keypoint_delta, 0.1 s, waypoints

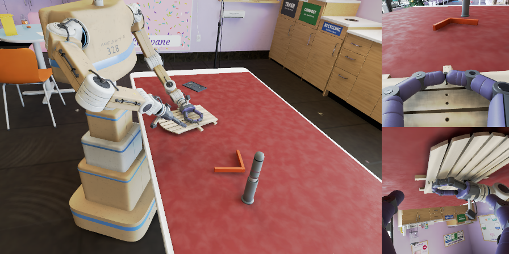R -37 652 1043, 42 65 64, -73 -19 66, 110, tips 0 -64 146, 0 63 147. L 84 728 1140, 53 19 -82, -84 0 -54, 1, tips 0 9 130, 0 -8 131. Base. Camera 758, 3 56 83, 100 -6 0

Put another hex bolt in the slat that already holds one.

R500500501500499499500500499t500500500i500500500 L500503500503499503496499498t500495497i500508495 B500500500
